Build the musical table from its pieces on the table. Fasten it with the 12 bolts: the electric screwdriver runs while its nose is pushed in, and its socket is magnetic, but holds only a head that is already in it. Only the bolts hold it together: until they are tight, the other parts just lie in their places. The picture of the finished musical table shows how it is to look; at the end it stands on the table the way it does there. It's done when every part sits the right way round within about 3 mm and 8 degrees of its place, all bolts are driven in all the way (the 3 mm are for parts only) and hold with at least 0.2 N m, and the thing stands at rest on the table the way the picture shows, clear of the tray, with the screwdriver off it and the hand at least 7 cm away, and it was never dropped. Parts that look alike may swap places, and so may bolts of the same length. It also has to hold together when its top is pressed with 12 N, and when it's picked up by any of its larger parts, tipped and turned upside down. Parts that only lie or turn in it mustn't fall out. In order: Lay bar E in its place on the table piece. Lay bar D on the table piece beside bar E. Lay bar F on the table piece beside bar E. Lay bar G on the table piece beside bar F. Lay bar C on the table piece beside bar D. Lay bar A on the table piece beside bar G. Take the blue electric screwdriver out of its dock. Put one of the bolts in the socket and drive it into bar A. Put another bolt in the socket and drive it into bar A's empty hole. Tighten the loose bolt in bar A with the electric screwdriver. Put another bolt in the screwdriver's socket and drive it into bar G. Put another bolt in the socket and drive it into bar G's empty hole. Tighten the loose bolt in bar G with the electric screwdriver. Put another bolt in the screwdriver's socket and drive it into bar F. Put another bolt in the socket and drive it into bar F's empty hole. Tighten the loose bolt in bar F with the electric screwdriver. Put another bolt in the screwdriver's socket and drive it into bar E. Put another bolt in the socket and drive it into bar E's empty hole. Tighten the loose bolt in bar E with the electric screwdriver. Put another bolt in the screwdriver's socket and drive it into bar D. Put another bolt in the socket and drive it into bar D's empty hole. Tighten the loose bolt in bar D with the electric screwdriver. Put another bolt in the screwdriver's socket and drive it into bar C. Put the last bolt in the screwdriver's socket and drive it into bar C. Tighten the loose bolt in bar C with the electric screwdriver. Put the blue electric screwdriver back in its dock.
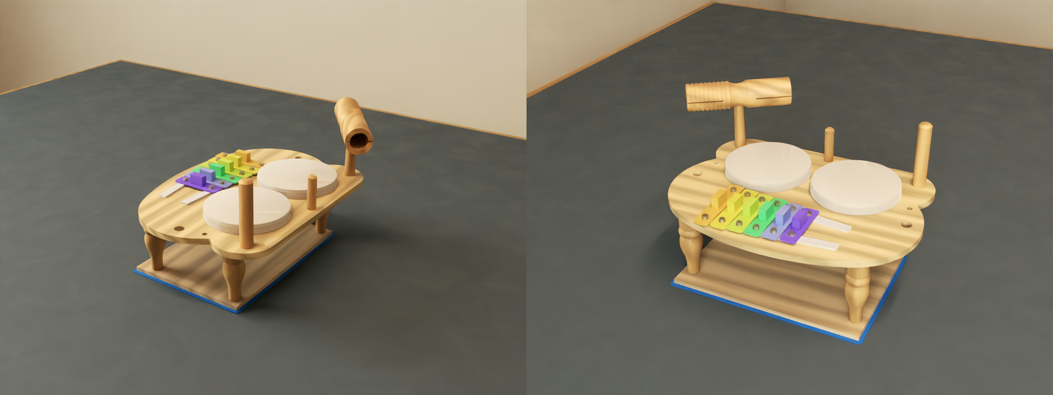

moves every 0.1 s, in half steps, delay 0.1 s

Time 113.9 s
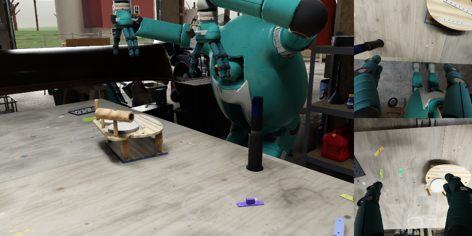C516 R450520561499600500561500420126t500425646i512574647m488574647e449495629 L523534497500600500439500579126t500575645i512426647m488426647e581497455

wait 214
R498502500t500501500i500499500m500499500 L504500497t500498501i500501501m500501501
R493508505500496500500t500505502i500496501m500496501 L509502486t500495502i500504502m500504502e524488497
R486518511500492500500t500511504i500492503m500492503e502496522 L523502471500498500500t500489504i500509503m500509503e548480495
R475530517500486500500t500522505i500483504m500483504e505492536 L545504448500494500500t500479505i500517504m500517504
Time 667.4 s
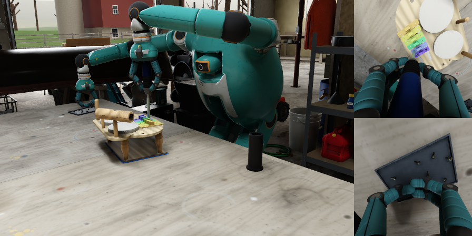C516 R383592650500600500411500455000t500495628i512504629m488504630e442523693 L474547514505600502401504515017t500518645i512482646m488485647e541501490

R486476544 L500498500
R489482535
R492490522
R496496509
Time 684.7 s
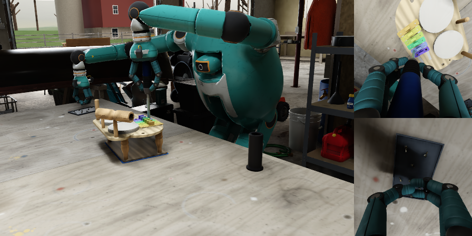C516 R381589640499600500588501453000t500495628i512504629m488504630e439526687 L474547514505600502401504515017t500518645i512482646m488484647e541501491

hold
hold
hold
hold
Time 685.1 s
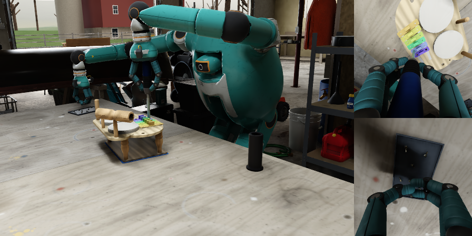C516 R381589640499600500588501453000t500495628i512504629m488504630e439526687 L474547514505600502401504515017t500518645i512482646m488484647e541501491

hold
hold
hold
hold
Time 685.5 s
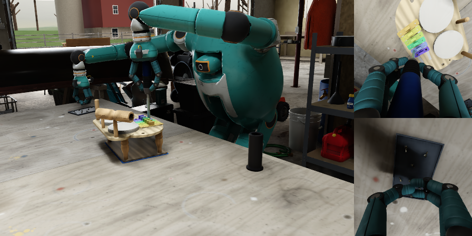C516 R381589640499600500588501453000t500495628i512504629m488504630e439526687 L474547514505600502401504515017t500518645i512482646m488484647e541501491

hold
hold
hold
Lt500474486
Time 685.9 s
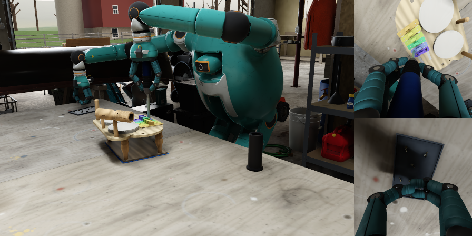C516 R381589640499600500588501453000t500495628i512504629m488504630e439526687 L474547514505600502401504515017t500518645i512482646m488484647e541501491

hold
hold
hold
hold
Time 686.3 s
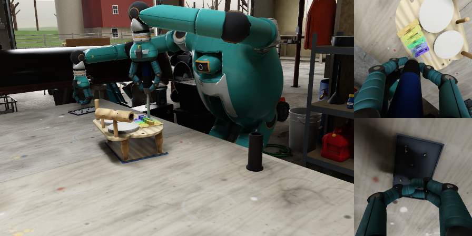C516 R381589640499600500588501453000t500495628i512504629m488504630e439526687 L474547514505600502401504515017t500518645i512482646m488484647e541501491

hold
hold
hold
hold
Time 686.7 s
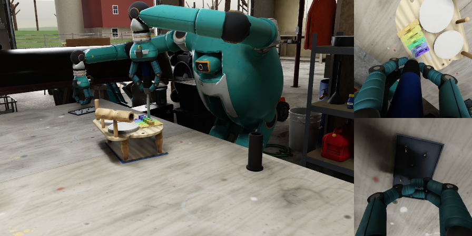C516 R381589640499600500588501453000t500495628i512504629m488504630e439526687 L474547514505600502401504515017t500518645i512482646m488484647e541501491

hold
hold
hold
hold
hold
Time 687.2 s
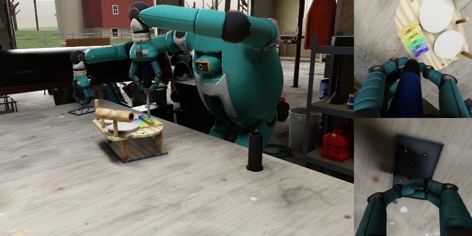C516 R381589640499600500588501453000t500495628i512504629m488504630e439526687 L474547514505600502401504515017t500518645i512482646m488484647e541501491

hold
hold
hold
hold
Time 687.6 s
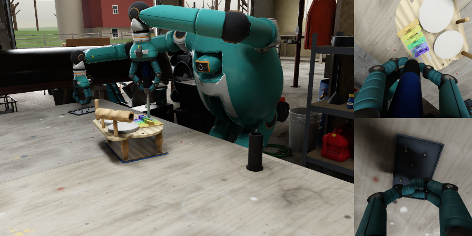C516 R381589640499600500588501453000t500495628i512504629m488504630e439526687 L474547514505600502401504515017t500518645i512482646m488484647e541501491

hold
hold
hold
hold
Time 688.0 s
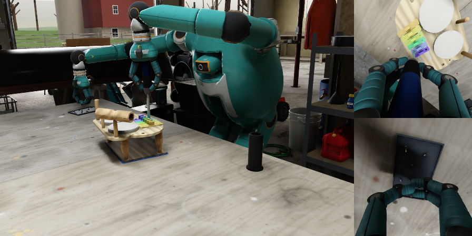C516 R381589640499600500588501453000t500495628i512504629m488504630e439526687 L474547514505600502401504515017t500518645i512482646m488484647e541501491

hold
hold
hold
hold
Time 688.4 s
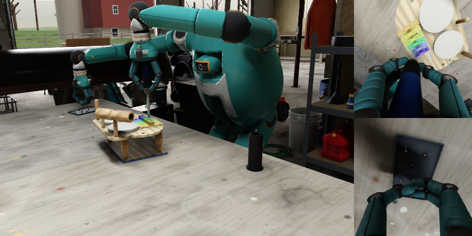C516 R381589640499600500588501453000t500495628i512504629m488504630e439526687 L474547514505600502401504515017t500518645i512482646m488484647e541501491

hold
hold
hold
hold
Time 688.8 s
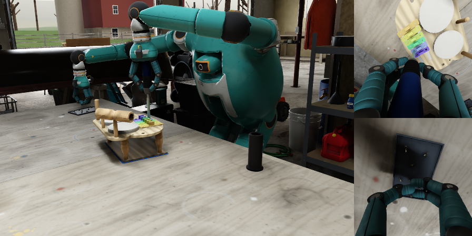C516 R381589640499600500588501453000t500495628i512504629m488504630e439526687 L474547514505600502401504515017t500518645i512482646m488484647e541501491

hold
hold
hold
hold
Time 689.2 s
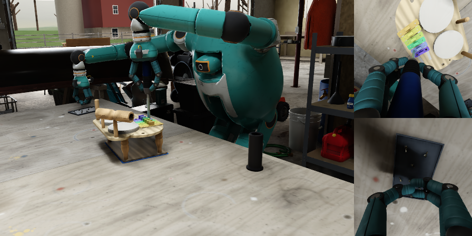C516 R381589640499600500588501453000t500495628i512504629m488504630e439526687 L474547514505600502401504515017t500518645i512482646m488484647e541501491

hold
hold
hold
hold
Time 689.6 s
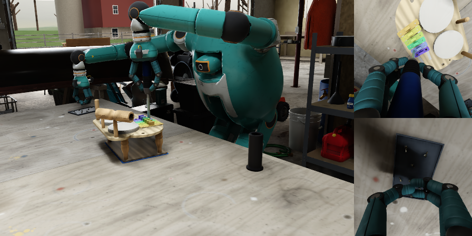C516 R381589640499600500588501453000t500495628i512504629m488504630e439526687 L474547514505600502401504515017t500518645i512482646m488484647e541501491

hold
hold
hold
hold
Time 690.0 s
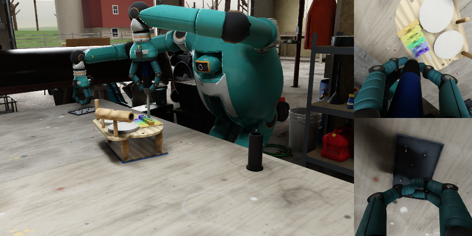C516 R381589640499600500588501453000t500495628i512504629m488504630e439526687 L474547514505600502401504515017t500518645i512482646m488484647e541501491

hold
hold
hold
hold
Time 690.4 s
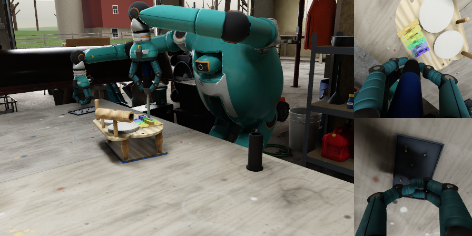C516 R381589640499600500588501453000t500495628i512504629m488504630e439526687 L474547514505600502401504515017t500518645i512482646m488484647e541501491

hold
hold
hold
hold
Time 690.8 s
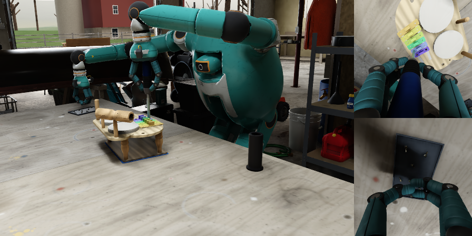C516 R381589640499600500588501453000t500495628i512504629m488504630e439526687 L474547514505600502401504515017t500518645i512482646m488484647e541501491

hold
hold
hold
hold
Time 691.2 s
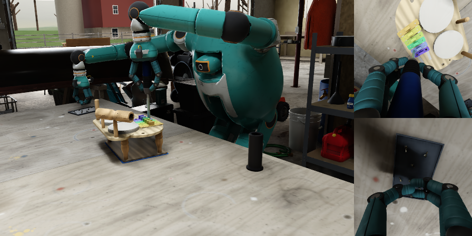C516 R381589640499600500588501453000t500495628i512504629m488504630e439526687 L474547514505600502401504515017t500518645i512482646m488484647e541501491

hold
hold
hold
hold
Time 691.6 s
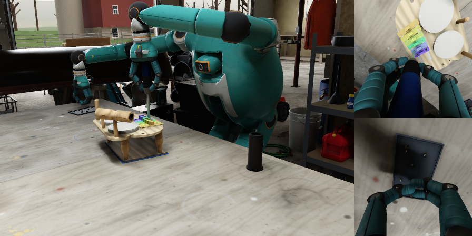C516 R381589640499600500588501453000t500495628i512504629m488504630e439526687 L474547514505600502401504515017t500518645i512482646m488484647e541501491

hold
hold
hold
hold
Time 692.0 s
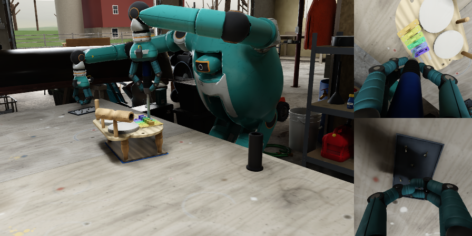C516 R381589640499600500588501453000t500495628i512504629m488504630e439526687 L474547514505600502401504515017t500518645i512482646m488484647e541501491

hold
hold
hold
hold
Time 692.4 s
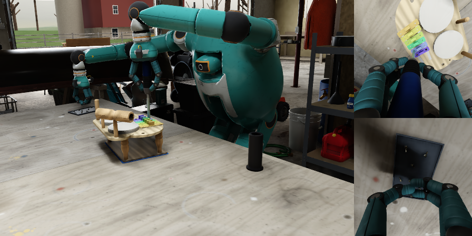C516 R381589640499600500588501453000t500495628i512504629m488504630e439526687 L474547514505600502401504515017t500518645i512482646m488484647e541501491

hold
hold
hold
hold
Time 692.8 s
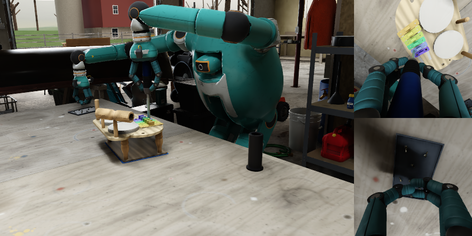C516 R381589640499600500588501453000t500495628i512504629m488504630e439526687 L474547514505600502401504515017t500518645i512482646m488484647e541501491

hold
hold
hold
hold
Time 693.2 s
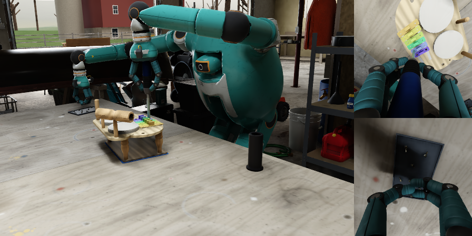C516 R381589640499600500588501453000t500495628i512504629m488504630e439526687 L474547514505600502401504515017t500518645i512482646m488484647e541501491

hold
hold
hold
hold
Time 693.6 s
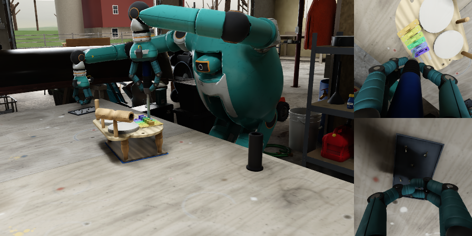C516 R381589640499600500588501453000t500495628i512504629m488504630e439526687 L474547514505600502401504515017t500518645i512482646m488484647e541501491

hold
hold
hold
hold
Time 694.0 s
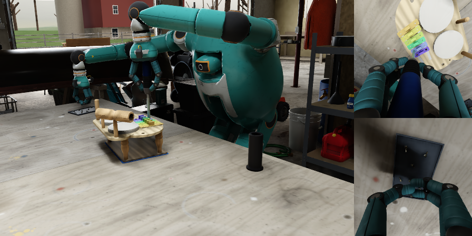C516 R381589640499600500588501453000t500495628i512504629m488504630e439526687 L474547514505600502401504515017t500518645i512482646m488484647e541501491

hold
hold
hold
hold
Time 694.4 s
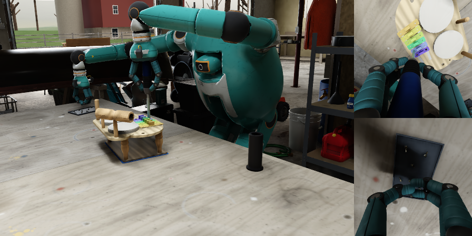C516 R381589640499600500588501453000t500495628i512504629m488504630e439526687 L474547514505600502401504515017t500518645i512482646m488484647e541501491

hold
hold
hold
Rt500501500
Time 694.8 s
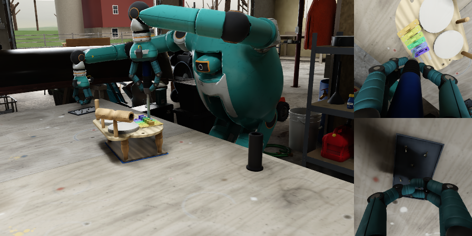C516 R381589640499600500588501453000t500495628i512504629m488504630e439526687 L474547514505600502401504515017t500518645i512482646m488484647e541501491

R503504504500502500500
R506510509500504500500
R512518518500508500500t500499500i500502500m500501500e512510518
R517524523500510500500t500496501i500505501m500504501
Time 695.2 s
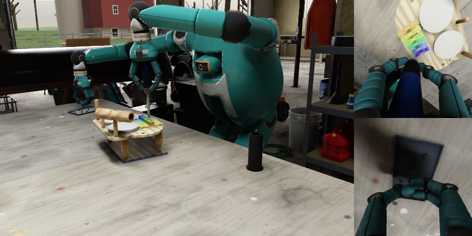C516 R382591641499600500587501451000t500495628i512504629m488504630e440527689 L474547514505600502401504515017t500518645i512482646m488484647e541501491

R514528522500508500500t500493501i500507501m500507501
R509524516500506500500i500506501
R505518507
R502512502t500498500
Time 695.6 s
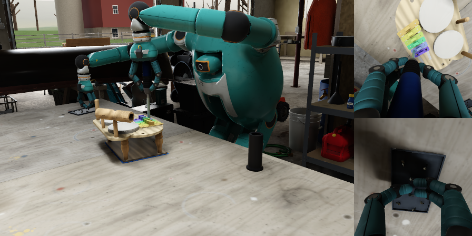C516 R385596645499600500584501446004t500489629i512510630m488511631e442529692 L474547514505600502401504515017t500518645i512482646m488484647e541501491

R502508500
R500504498
hold
hold
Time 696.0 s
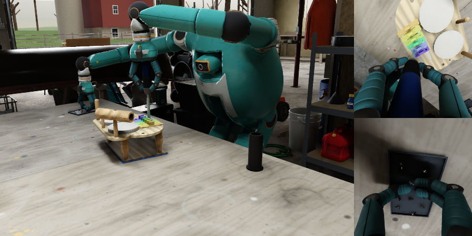C516 R385598645499600500584501446007t500488629i512511631m488511631e442529692 L474547514505600502401504515017t500518645i512482646m488484647e541501491

hold
hold
hold
hold
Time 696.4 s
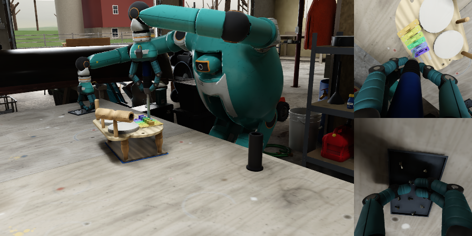C516 R385598645499600500584501446007t500488629i512511631m488511631e442529692 L474547514505600502401504515017t500518645i512482646m488484647e541501491

hold
hold
hold
hold
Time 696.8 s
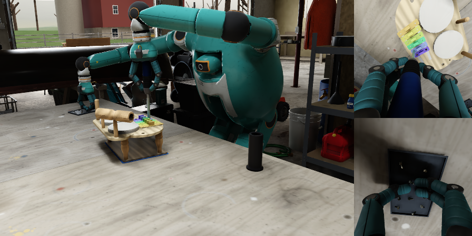C516 R385598645499600500584501446007t500488629i512511631m488511631e442529692 L474547514505600502401504515017t500518645i512482646m488484647e541501491

hold
hold
R502500502
Rt500505500i500495500m500495500
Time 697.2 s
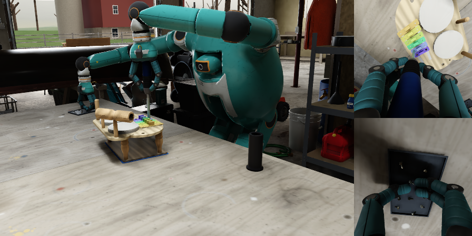C516 R385598645499600500584501446007t500488629i512511631m488511631e442529692 L474547514505600502401504515017t500518645i512482646m488484647e541501491

hold
Rt500505500i500495500m500495500
Rt500504500i500496500m500495500
Rt500501499i500499499m500498499
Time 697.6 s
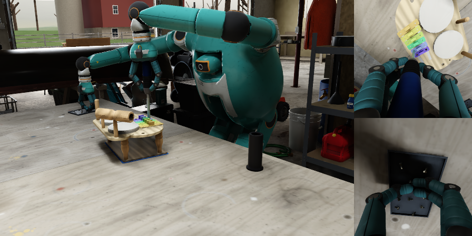C516 R385598645499600500584501446000t500493629i512506631m488506631e443529692 L474547514505600502401504515017t500518645i512482646m488484647e541501491

Rt500502498i500497498m500497498
hold
Rt500502499m500498499
Ri500498500
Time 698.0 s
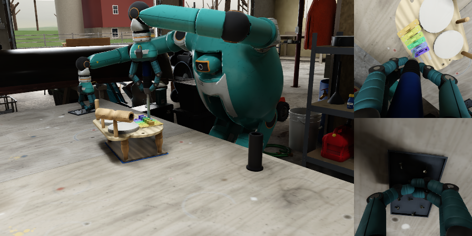C516 R385598645499600500584501446000t500494628i512504629m488504630e443529692 L474547514505600502401504515017t500518645i512482646m488484647e541501491

hold
R500498500
R500492500
R500486500
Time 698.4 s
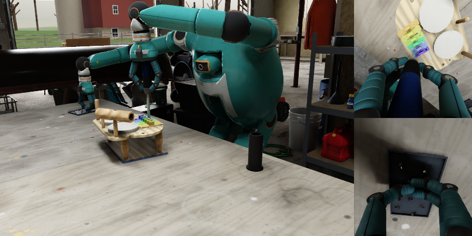C516 R385597645500600500584501446000t500494629i512504630m488504630e442529692 L474547514505600502401504515017t500518645i512482646m488484647e541501491

R500478500
R500476500
R502478500
R502484500
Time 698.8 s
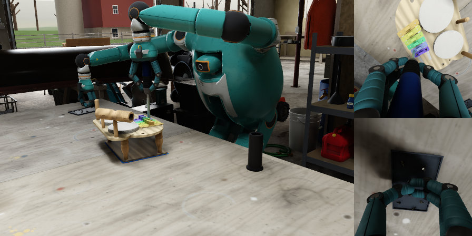C516 R385593645499600500584501446000t500494629i512504630m488504630e442526693 L474547514505600502401504515017t500518645i512482646m488484647e541501491

R500492500
hold
hold
hold
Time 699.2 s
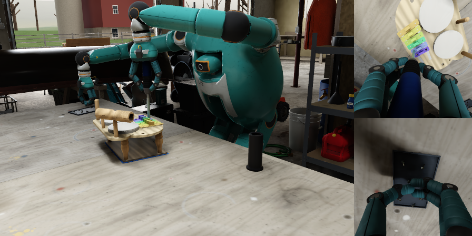C516 R385591645499600500584501446000t500494629i512504630m488504630e442526693 L474547514505600502401504515017t500518645i512482646m488484647e541501491

hold
hold
hold
hold
